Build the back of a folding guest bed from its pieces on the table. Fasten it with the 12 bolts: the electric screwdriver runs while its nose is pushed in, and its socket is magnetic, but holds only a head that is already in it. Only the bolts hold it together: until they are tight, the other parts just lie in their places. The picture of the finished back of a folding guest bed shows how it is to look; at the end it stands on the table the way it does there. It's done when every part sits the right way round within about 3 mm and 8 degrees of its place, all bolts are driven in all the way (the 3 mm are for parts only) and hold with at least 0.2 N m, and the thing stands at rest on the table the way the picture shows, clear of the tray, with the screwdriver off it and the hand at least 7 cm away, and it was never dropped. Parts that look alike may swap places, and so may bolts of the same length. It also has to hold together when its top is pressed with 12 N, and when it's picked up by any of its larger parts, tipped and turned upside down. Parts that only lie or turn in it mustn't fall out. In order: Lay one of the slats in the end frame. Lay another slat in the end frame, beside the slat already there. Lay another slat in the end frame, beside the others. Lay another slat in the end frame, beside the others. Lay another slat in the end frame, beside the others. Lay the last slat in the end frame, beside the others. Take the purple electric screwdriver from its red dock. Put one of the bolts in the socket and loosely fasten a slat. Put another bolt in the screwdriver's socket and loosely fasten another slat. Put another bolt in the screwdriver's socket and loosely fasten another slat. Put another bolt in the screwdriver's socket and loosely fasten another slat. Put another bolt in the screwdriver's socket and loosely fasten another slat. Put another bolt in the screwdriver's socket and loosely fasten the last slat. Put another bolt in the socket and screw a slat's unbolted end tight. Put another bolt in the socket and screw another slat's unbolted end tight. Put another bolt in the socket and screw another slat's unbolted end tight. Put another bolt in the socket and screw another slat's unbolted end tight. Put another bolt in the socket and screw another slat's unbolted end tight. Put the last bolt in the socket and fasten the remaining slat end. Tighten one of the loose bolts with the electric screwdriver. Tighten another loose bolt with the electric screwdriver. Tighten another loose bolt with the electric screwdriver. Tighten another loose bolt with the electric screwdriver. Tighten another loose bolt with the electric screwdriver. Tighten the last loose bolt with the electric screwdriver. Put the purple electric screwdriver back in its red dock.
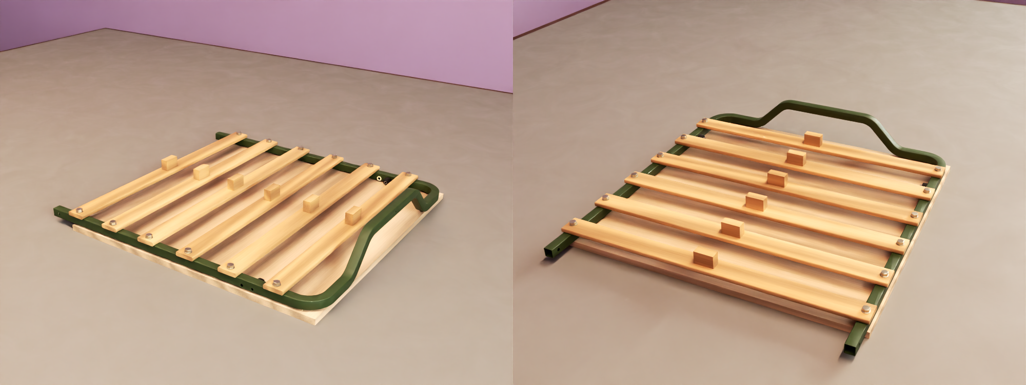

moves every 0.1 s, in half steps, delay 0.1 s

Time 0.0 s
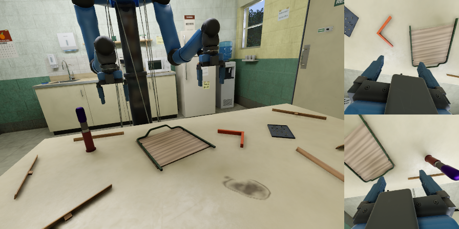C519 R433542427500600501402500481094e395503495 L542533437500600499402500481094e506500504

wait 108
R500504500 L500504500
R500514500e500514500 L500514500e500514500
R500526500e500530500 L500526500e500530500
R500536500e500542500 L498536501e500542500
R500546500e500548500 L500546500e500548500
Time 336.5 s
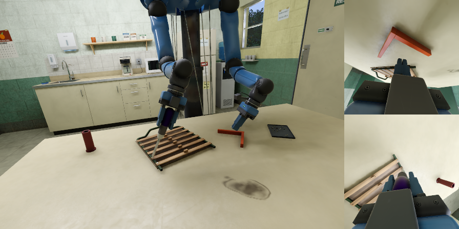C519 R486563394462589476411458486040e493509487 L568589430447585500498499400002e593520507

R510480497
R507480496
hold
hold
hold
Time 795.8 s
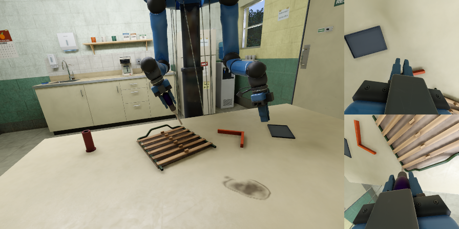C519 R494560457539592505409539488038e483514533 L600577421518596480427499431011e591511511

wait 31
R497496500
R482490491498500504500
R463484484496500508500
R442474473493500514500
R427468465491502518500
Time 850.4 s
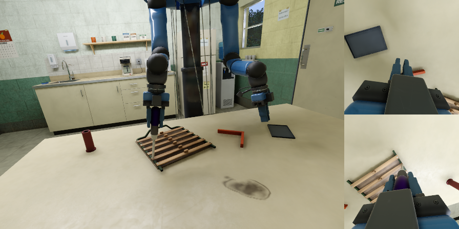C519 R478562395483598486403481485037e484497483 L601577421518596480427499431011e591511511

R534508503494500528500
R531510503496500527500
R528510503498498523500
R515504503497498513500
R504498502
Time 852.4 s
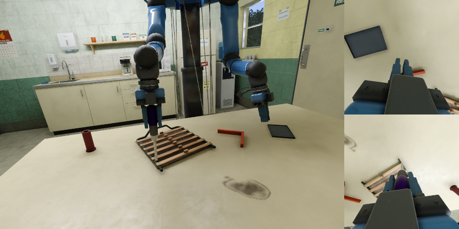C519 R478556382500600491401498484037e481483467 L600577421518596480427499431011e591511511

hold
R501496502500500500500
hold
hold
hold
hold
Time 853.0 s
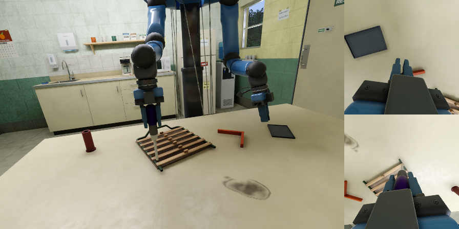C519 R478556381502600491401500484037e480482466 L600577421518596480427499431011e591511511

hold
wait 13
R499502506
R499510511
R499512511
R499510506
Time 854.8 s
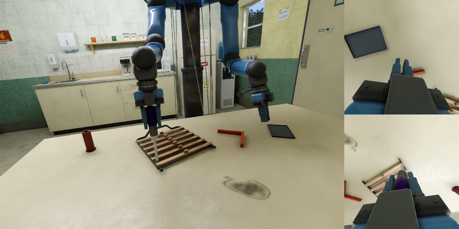C519 R477558383502600491401500484037e480483467 L600577421518596480427499431011e591511511

R500508500
R500506500
R500504500
R500504503
R500504503
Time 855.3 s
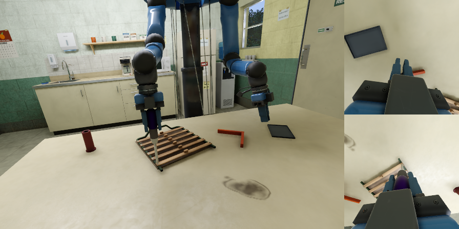C519 R477560383502600491401500484037e480483467 L600577421518596480427500431011e591511511

R500504503
R501506502
R501510502
R501510502
R501510502
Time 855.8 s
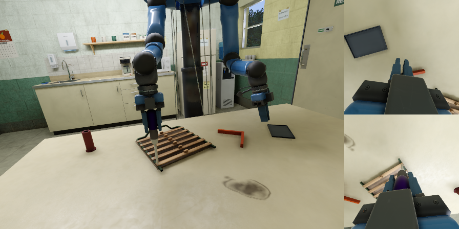C519 R477561383501600490401500484037e480482466 L600577421518596480427499431011e591511511

hold
R498508501
R500510503
R500510503
R500512503
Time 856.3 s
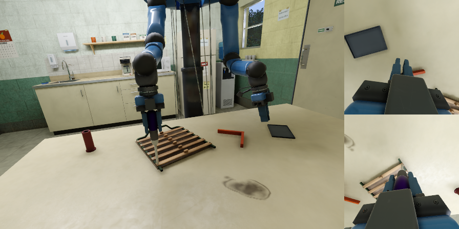C519 R477562383502600490401500484037e480482466 L600577421518596480427499431011e591511511

R500512503
R500512503
R500514503
hold
R500514503
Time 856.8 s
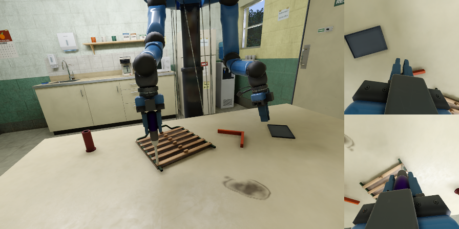C519 R477562383501599490401500484037e480481466 L601577421518596480427499431011e591511511

hold
hold
hold
hold
hold
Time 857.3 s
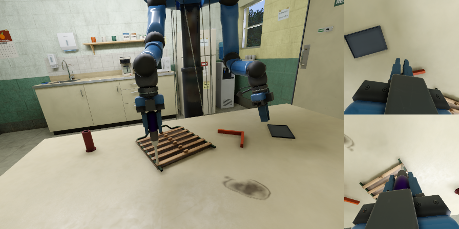C519 R477562383501600490401500484037e480481465 L601577421518596480427499431011e591511511

hold
hold
hold
hold
hold
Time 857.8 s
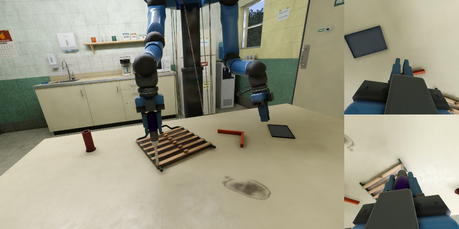C519 R477563383501600490401500484037e480481465 L601577421518596480427499431011e591511511

hold
hold
hold
hold
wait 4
R500506503
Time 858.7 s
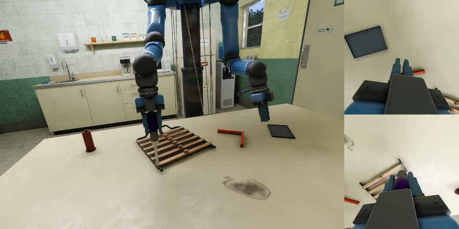C519 R477563383501600490401500484037e480481465 L601577421518596480427499431011e591511511

R500500503
R500500503
R500500503
R500500503
hold
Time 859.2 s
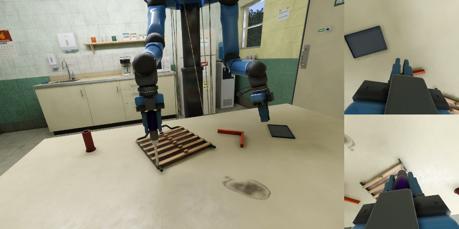C519 R477562383502600490401500484037e480482466 L600577421518596480427499431011e591511511

hold
hold
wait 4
R500500503
R503500503
R507500505499500506500
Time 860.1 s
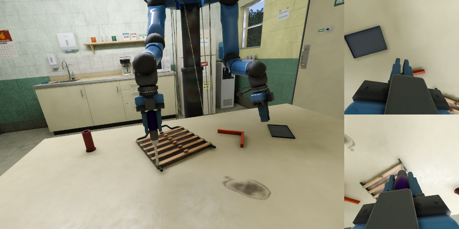C519 R477562383502599490401500484037e480483467 L600577421518596480427499431011e591511511

R512500508498500510500
R517500512495502512500
R521500513493502516500
R526504515491500520500
R528506516489500522500
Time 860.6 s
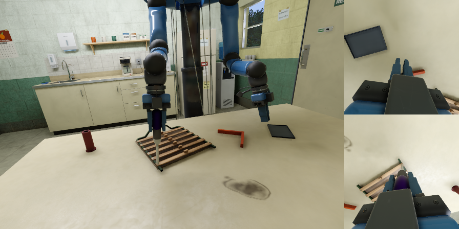C519 R481562385491598484402489485037e485490474 L600577421518596480427500431011e591511511

R530506517488500523500
R530506517488500523500
R527508514489500522500
R523506512490500519500
R514502507495500509500
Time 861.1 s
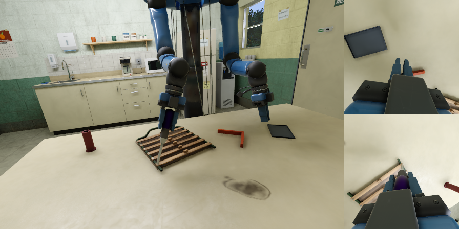C519 R489564389470591472407465488037e492498484 L600577421518596480427499431011e591511511

R505496503500500503500
R503492500
R504490502
R506486501
R507482502
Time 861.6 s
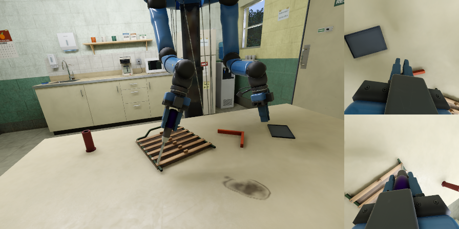C519 R491564390465589470409461489037e494498486 L600577421518596480427500431011e591511511

R508480501
R508480501
hold
hold
hold
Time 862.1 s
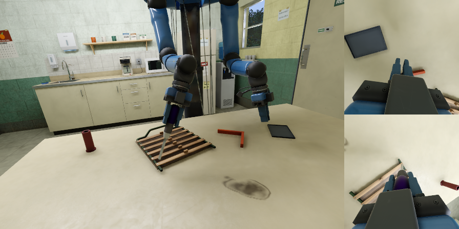C519 R492560391465589470409461489037e495499486 L600577421518596480427499431011e591511511

R500496500
hold
hold
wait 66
R491494505500502500500
R475490513499506498500
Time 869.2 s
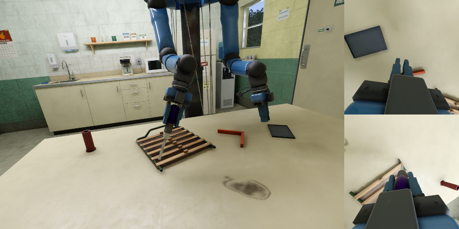C519 R492560391465589470409461489037e495499486 L600577421518596480427499431011e591511511

R451486522501512494500
R426482530501518492500
R416476533500520490500
R414476537501520489500
R411476537501522489500
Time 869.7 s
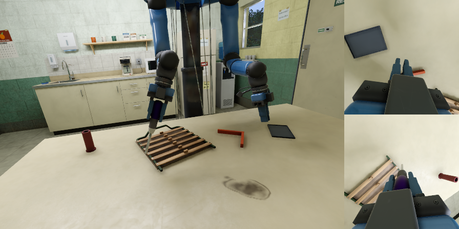C519 R475555397468592475405468502037e488502491 L600577421518596480427499431011e591511511

R408478537501522492500
R408480537501522492500
R410478535501522489500
R410476535501522489500
R411476537502522490500
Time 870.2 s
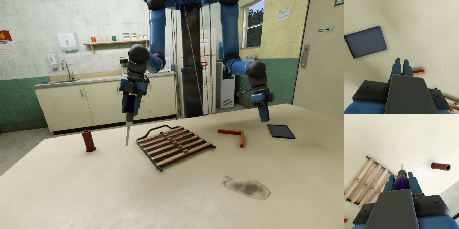C519 R450550406474595483405478522037e478504495 L600577421518596480427499431011e591511511

R412478538502522490500
R411478540500522490500
R411478537500522490500
R413476533502522490500
R413476530502522490500
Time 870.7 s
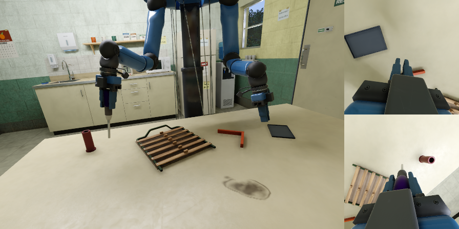C519 R425544416481598488410488541037e468503496 L600577421518596480427499431011e591511511

R412478531500522490500
R411478534501520489500
R414478537501520489500
R418478536501520492500
R424480534501520492500
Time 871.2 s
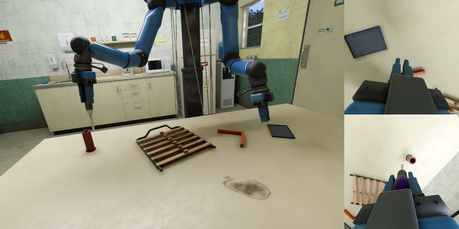C519 R400539424490599493419496558037e454497493 L600577421518596480427499431011e591511511

R436480527501516492500
R454484520501512494500
R473490512
R491494505500502500500
hold
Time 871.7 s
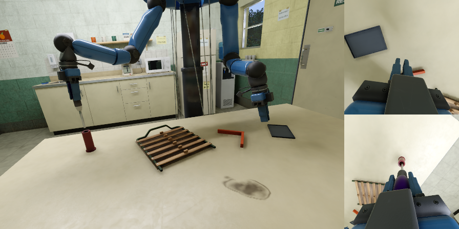C519 R387536430495600494426500567037e443492492 L600577421518596480427500431011e591511511

hold
hold
hold
hold
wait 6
R501500502
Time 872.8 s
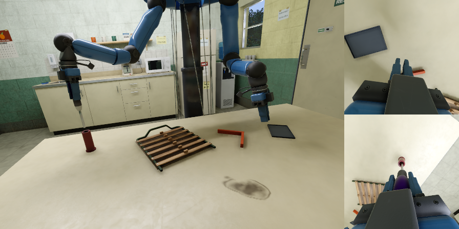C519 R387536429495600494426500567037e443492491 L600577421518596480427499431011e591511511

R504518499
R507540496
R503558497
R499570498
R498574501
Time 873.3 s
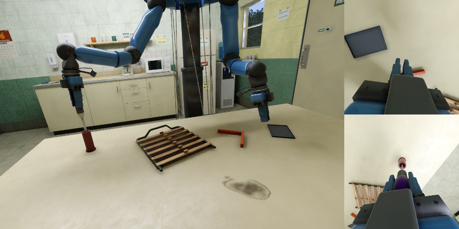C519 R388546429495600494426500567037e444492492 L600577421518596480427499431011e591511511

R501572504
R501558504
R501540502
R503526500
R503518500
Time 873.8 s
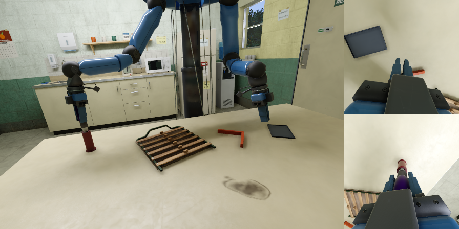C519 R388563429495600494426500567037e444492492 L600577421518596480427500431011e591511511

R503508500
R501500502
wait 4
R501498502500500500525
R501500502
hold
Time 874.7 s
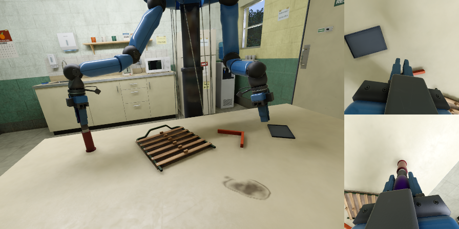C519 R388565429494600494426500567037e444492492 L600577421518596480427500431011e591511511

hold
hold
hold
hold
R501490502
R504474502
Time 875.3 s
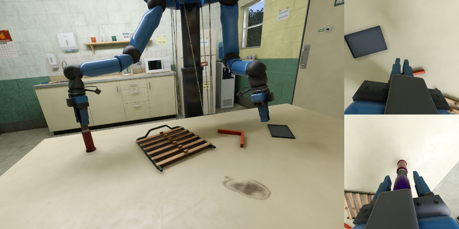C519 R388565429494600494426500567062e444492492 L600577421518596480427499431011e591511511

R505454503
R506436508
R508430509
R509434508
R507446505
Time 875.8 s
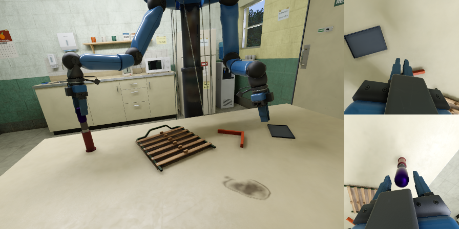C519 R389552430494600494426500567062e446495494 L600577421518596480427499431011e591511511

R504462505
R501480504
R500492503
hold
hold
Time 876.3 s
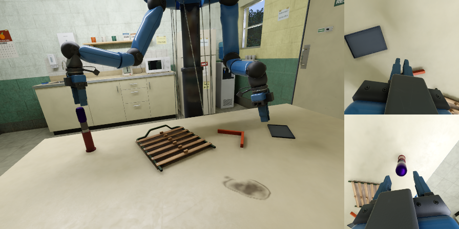C519 R390543432494600494426500567062e447495495 L600577421518596480427499431011e591511511

hold
hold
hold
hold
hold
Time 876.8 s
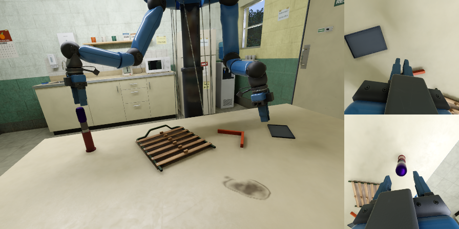C519 R390543432494600494426500567062e446495495 L600577421518596480427499431011e591511511

hold
hold
hold
hold
hold
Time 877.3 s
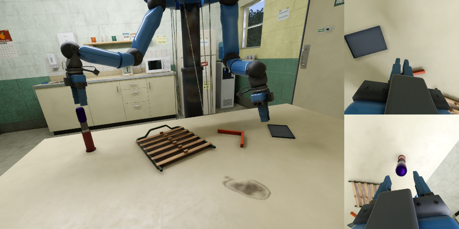C519 R390543432494600494426500567062e446495495 L600577421518596480427499431011e591511511

done
